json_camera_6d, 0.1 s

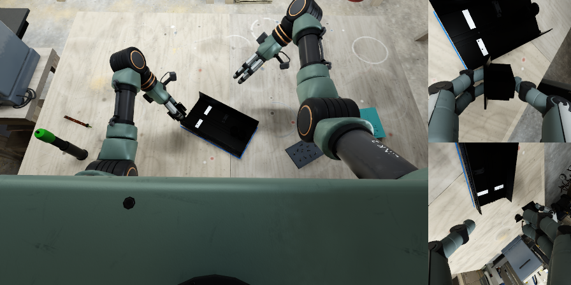R 99 -233 706, -60 47 64, -40 52 -75, 66, tips 0 -43 146, 12 40 147, -12 40 147. L -132 -108 747, 43 46 77, 48 61 -63, 30, tips 0 24 145, 12 -23 146, -12 -23 146. Base. Camera 830, 0 -36 -93
{"right": {"position": [0.099, -0.233, 0.706], "rotation": [0.692, 0.710, 0.130, -0.397, 0.525, -0.753], "gripper": 0.066, "thumb": [0.000, -0.043, 0.146], "index": [0.012, 0.040, 0.147], "middle": [-0.012, 0.040, 0.147]}, "left": {"position": [-0.132, -0.108, 0.747], "rotation": [0.767, -0.640, -0.046, 0.475, 0.614, -0.630], "gripper": 0.030, "thumb": [0.000, 0.024, 0.145], "index": [0.012, -0.023, 0.146], "middle": [-0.012, -0.023, 0.146]}, "base": [0.000, 0.000, 0.000]}

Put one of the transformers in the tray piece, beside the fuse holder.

{"right": {"position": [0.067, -0.249, 0.689], "rotation": [0.723, 0.575, 0.383, -0.133, 0.660, -0.739], "gripper": 0.058, "thumb": [0.000, -0.039, 0.145], "index": [0.012, 0.033, 0.146], "middle": [-0.012, 0.033, 0.146]}, "left": {"position": [-0.097, -0.139, 0.737], "rotation": [0.564, -0.816, 0.130, 0.642, 0.334, -0.690], "gripper": 0.016, "thumb": [0.000, -0.008, 0.130], "index": [0.012, 0.004, 0.135], "middle": [-0.012, 0.004, 0.135]}, "base": [0.000, 0.000, 0.000]}
